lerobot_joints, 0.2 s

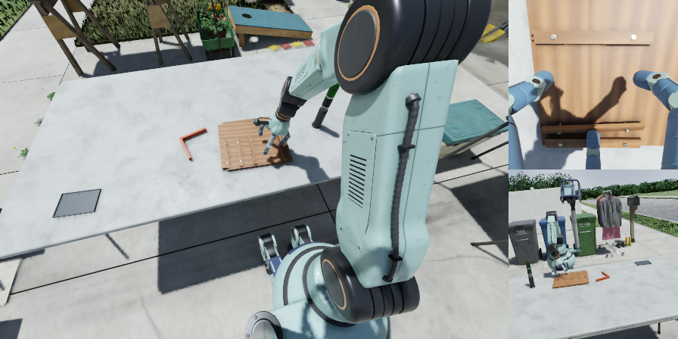R joints 5 25 105 24 41 11, 462 20 55, 2 24 -97, 83 -55 -12, 99, tips 0 -58 146, 50 29 147, -50 29 147. Torso joints 180. Base. Head -14 62. Camera 41 194 650, 46 -11 -88, -24 -97 0
{"j1.pos": 4.9, "j2.pos": 25.5, "j3.pos": 105.1, "j4.pos": 23.6, "j5.pos": 41.0, "j6.pos": 11.4, "grip.pos": 70, "thumb_x.pos": 0.0, "thumb_y.pos": -57.5, "thumb_z.pos": 146.4, "index_x.pos": 50.1, "index_y.pos": 28.8, "index_z.pos": 146.8, "middle_x.pos": -50.1, "middle_y.pos": 29.0, "middle_z.pos": 146.8, "t1.pos": 180.0, "forward.pos": 0.0, "left.pos": 0.0, "turn_left.pos": 0.0, "pan.pos": -14.0, "tilt.pos": 61.9}

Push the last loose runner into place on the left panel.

{"j1.pos": 4.6, "j2.pos": 25.7, "j3.pos": 105.2, "j4.pos": 23.7, "j5.pos": 40.6, "j6.pos": 11.6, "grip.pos": 70, "thumb_x.pos": 0.0, "thumb_y.pos": -57.2, "thumb_z.pos": 146.4, "index_x.pos": 49.9, "index_y.pos": 28.8, "index_z.pos": 146.7, "middle_x.pos": -50.5, "middle_y.pos": 29.1, "middle_z.pos": 146.8, "t1.pos": 180.0, "forward.pos": 0.0, "left.pos": 0.1, "turn_left.pos": 0.0, "pan.pos": -14.2, "tilt.pos": 61.8}
